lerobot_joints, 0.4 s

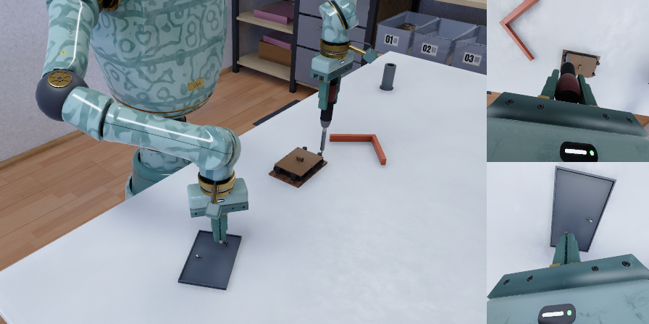R joints 66 43 -77 79 -137 91 45, 523 -294 806, 0 1 -100, -60 -80 -1, 2. L joints 102 27 -106 92 -113 91 38, 501 114 950, -1 0 -100, 0 -100 0, 34. Torso joints 331. Base. Camera 1022 -780 1446, -55 62 -55, 75 67 0
{"right_j1.pos": 66.1, "right_j2.pos": 43.3, "right_j3.pos": -77.1, "right_j4.pos": 79.1, "right_j5.pos": -137.1, "right_j6.pos": 91.3, "right_j7.pos": 44.9, "right_grip.pos": 2, "left_j1.pos": 102.0, "left_j2.pos": 26.5, "left_j3.pos": -106.1, "left_j4.pos": 92.4, "left_j5.pos": -112.5, "left_j6.pos": 90.6, "left_j7.pos": 38.0, "left_grip.pos": 31, "t1.pos": 330.9, "forward.pos": 0.0, "left.pos": 0.0, "turn_left.pos": 0.0}

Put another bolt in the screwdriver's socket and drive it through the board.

{"right_j1.pos": 66.1, "right_j2.pos": 43.3, "right_j3.pos": -76.4, "right_j4.pos": 87.8, "right_j5.pos": -132.5, "right_j6.pos": 87.0, "right_j7.pos": 32.0, "right_grip.pos": 0, "left_j1.pos": 102.1, "left_j2.pos": 26.5, "left_j3.pos": -106.1, "left_j4.pos": 92.4, "left_j5.pos": -112.5, "left_j6.pos": 90.7, "left_j7.pos": 38.0, "left_grip.pos": 22, "t1.pos": 330.9, "forward.pos": 0.0, "left.pos": -0.2, "turn_left.pos": 0.0}
